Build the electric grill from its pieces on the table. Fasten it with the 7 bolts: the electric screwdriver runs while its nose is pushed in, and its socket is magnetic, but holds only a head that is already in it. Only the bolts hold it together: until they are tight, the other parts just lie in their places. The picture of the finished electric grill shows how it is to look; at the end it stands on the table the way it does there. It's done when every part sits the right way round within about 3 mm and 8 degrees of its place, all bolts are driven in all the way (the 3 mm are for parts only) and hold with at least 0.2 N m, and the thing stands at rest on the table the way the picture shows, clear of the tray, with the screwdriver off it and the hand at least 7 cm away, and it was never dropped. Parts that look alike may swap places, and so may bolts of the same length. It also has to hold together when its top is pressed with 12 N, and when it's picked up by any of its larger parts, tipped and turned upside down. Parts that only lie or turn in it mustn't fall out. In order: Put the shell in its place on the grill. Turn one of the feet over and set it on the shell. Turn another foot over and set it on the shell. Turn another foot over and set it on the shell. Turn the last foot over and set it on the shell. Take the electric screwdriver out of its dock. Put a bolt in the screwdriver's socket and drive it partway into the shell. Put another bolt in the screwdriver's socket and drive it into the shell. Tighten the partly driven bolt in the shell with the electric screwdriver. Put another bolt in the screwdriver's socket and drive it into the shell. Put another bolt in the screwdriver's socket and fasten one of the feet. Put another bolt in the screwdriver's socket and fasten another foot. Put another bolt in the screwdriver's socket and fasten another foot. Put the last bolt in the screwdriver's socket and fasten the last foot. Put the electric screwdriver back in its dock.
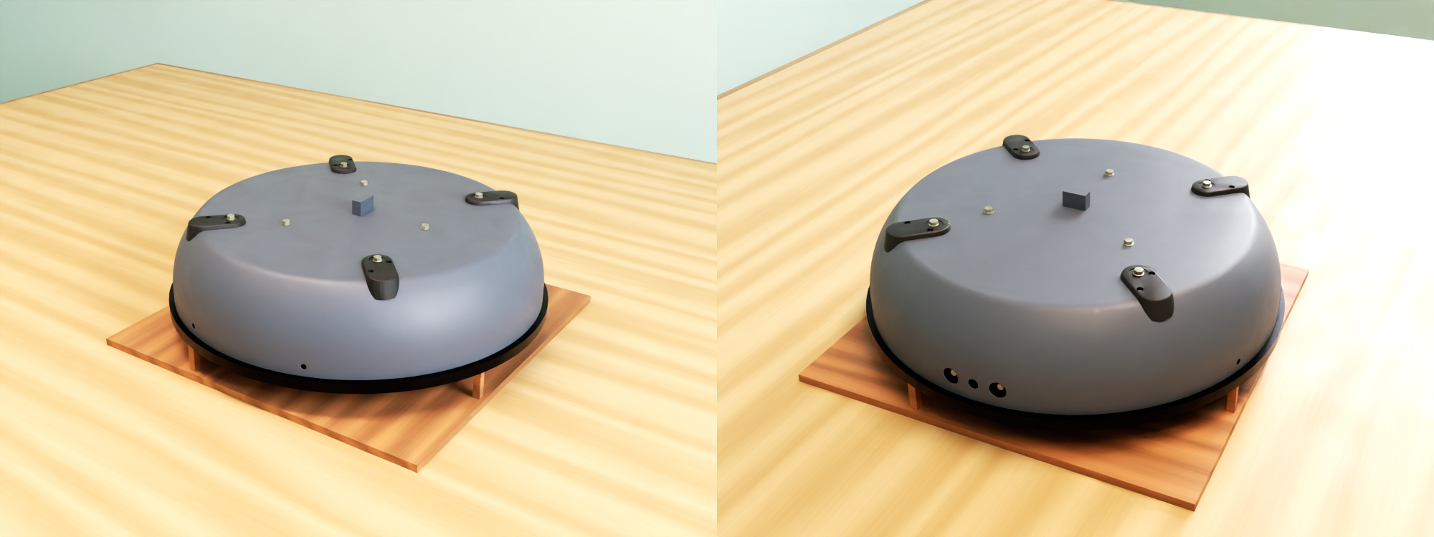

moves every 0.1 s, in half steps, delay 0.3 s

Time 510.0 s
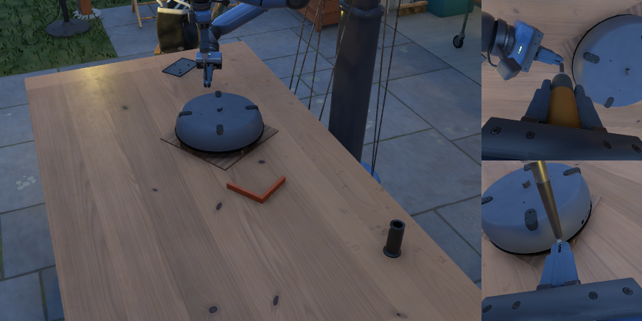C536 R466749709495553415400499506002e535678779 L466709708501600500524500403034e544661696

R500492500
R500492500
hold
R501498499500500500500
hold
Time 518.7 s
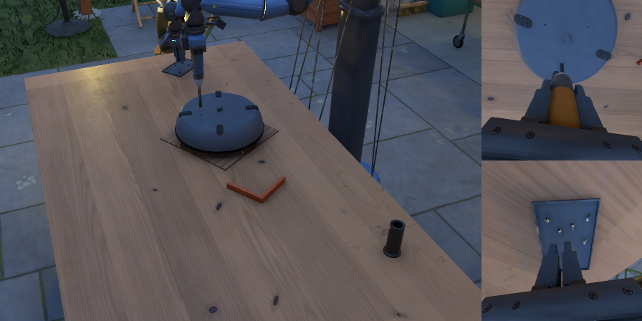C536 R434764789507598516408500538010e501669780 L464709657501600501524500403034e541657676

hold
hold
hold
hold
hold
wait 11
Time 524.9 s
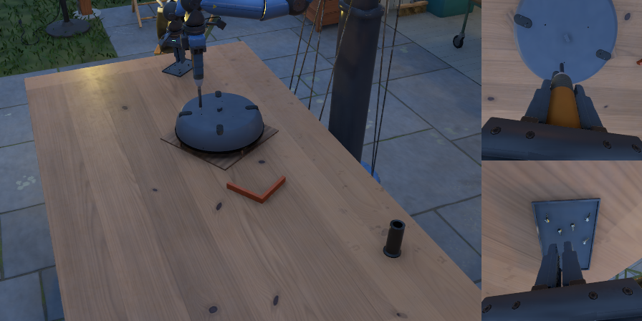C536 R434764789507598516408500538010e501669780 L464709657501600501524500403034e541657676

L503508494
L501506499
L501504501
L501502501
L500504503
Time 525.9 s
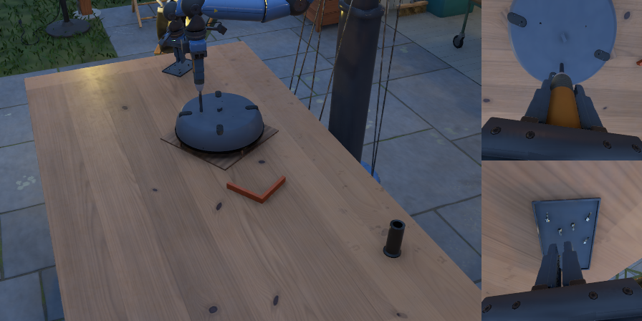C536 R435764789507598516408500538010e501669780 L464712656501600500524500403034e541657675

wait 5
L501498501
L501494501
L501496501
L501498501
L501502501
L500504500
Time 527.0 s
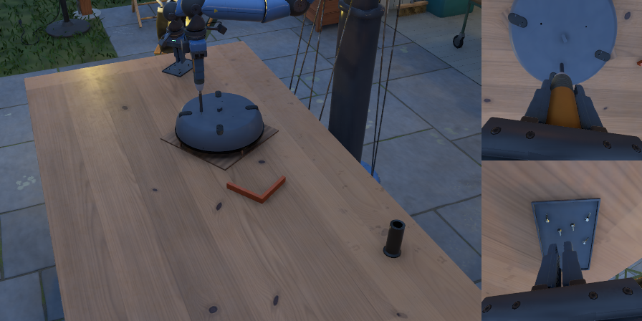C536 R434764789507598516408500538010e501669780 L464712656501600501524500403034e541658675

L500502500
hold
hold
hold
hold
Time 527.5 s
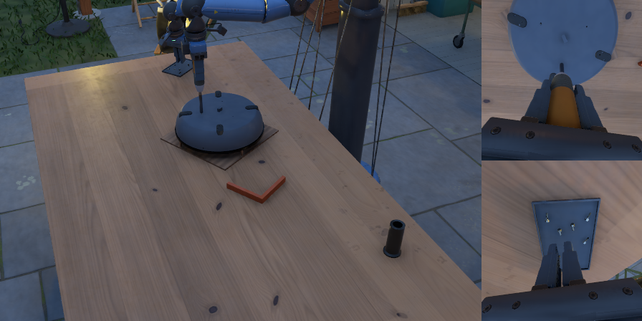C536 R434764789507598516408500538010e501669780 L464713656501600501524500403034e541658675

hold
hold
hold
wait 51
R500500500
R500510500 L501500501
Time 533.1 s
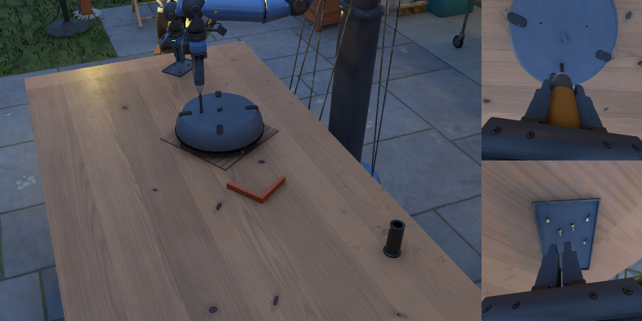C536 R434764789507598516408500538010e501669780 L464713656501600501524500403034e541658675

R500520500500498500500 L500502500
R500524500 L500504500
R499522501 L500506500
R500518500 L501506499
R499512499 L503504497
R500510500 L504504499
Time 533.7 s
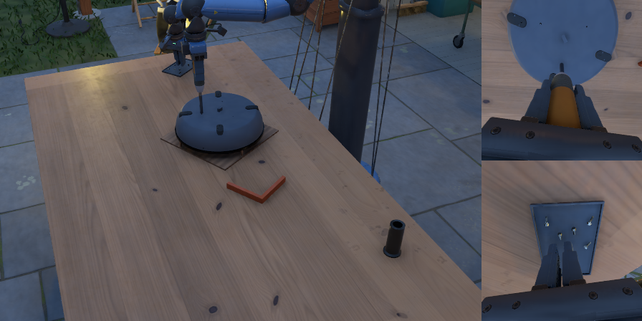C536 R434768789507598516407500538010e498667780 L464714656502600501524500403034e541657675

R500508500501498501490
hold
L504504499
hold
hold
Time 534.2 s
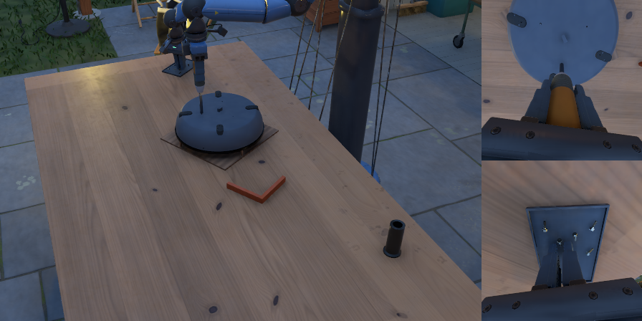C536 R434772789506598517407499537010e494665780 L465714656501600501524501403034e542658675

R500500500 L500504500
R500498500 L497504500
R500488500 L497506500
R501478499497500500500 L499510499
R504466493494500500500 L500512500
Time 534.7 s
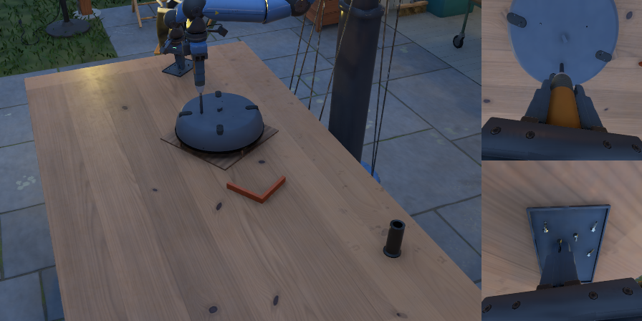C536 R434772789506598517407499537002e494665780 L465714656501600501524500403034e541657675

R508462480490496499500 L501512499
R522472446473488496500
R535484412456482494500
R539490396448482497500
R541490395446482498500
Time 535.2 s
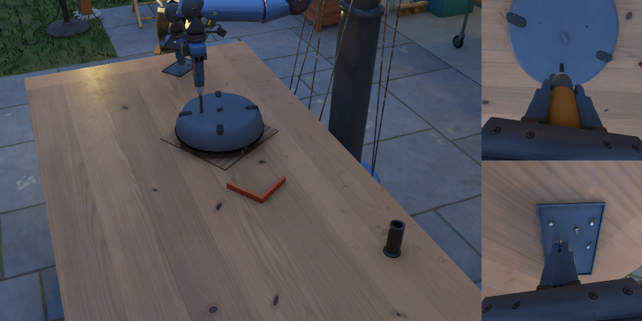C536 R436764785506599510406502534002e505671780 L464715656502600501524500403034e541657675

R542486396445484500500
R541484397445486502500
R539484399446488507500 L500508500
R542486399448492508500
R541484397449496509500
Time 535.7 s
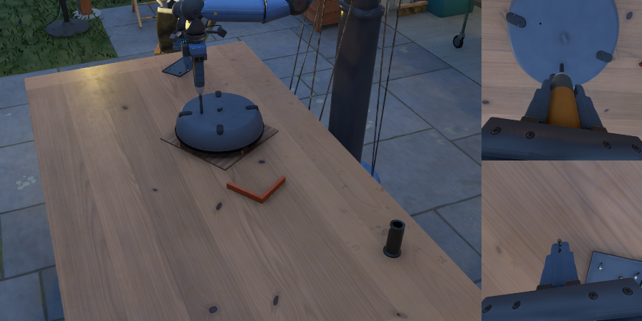C536 R447760758509593464402515514002e516675780 L464715656502600501524500403034e541657675

R538480400449498512500
R538480400451500514500 L500500500
R538480403454504511500 L501490501
R532480412458506512500 L500486506
R530482426463508512500 L496478510
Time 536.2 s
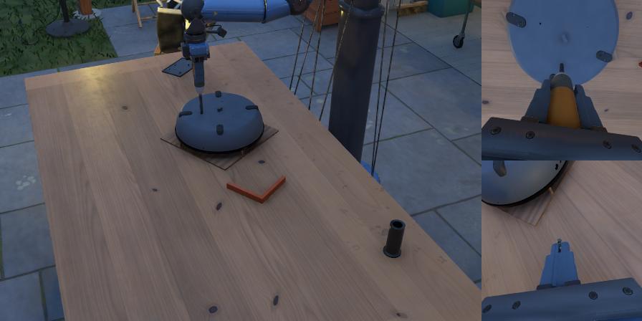C536 R459756730505567426400509501002e525677779 L464715656502600501524500403034e541657675

R523488447475508509500 L496474516
R516494469485506505500 L499480516
R508496486 L499488510
R503498497497502500500 L500494503
R500500500
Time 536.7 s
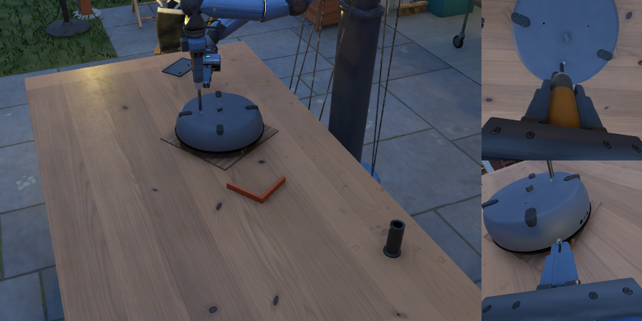C536 R466752710495540409400500505002e529677778 L464711658501600501524500403034e541657676

hold
hold
hold
hold
hold
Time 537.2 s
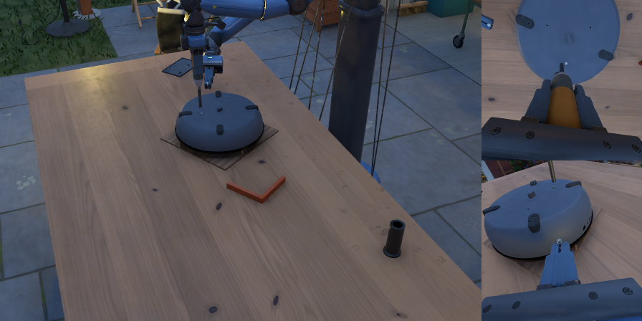C536 R467751709494538408400500506002e529677778 L464710659501600501524500403034e541657676

hold
hold
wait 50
L500494508
R501500501501500501500 L502492524
R501502501 L504490545500498500500
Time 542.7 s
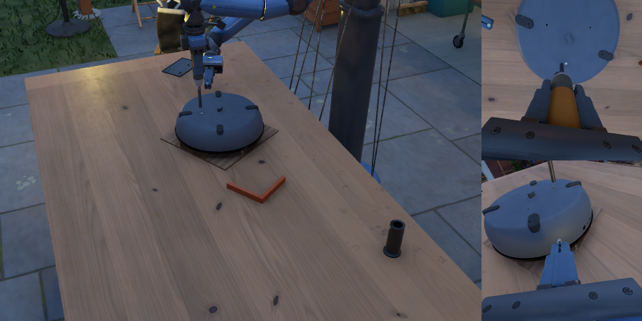C536 R467751709494538408400500506002e529677778 L464710659501600501524500403034e541657676

L504488571500496500500
L504486588
L505486596500496500500
L506490600500496500500
L506498600500496500500
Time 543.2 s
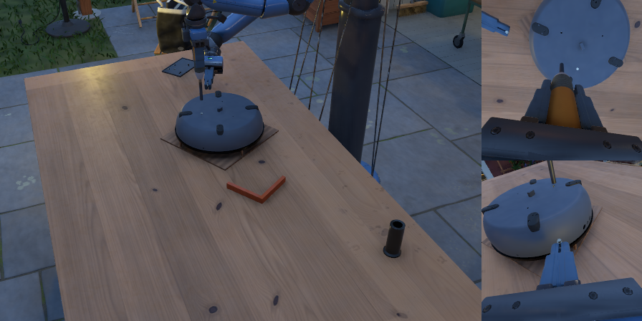C536 R467752709494538408400499506002e529677778 L464707673501600500526500403034e542660683

L505502596500496500500
L504504588
L504506573501498499500
L502506552
L500504528500498500500
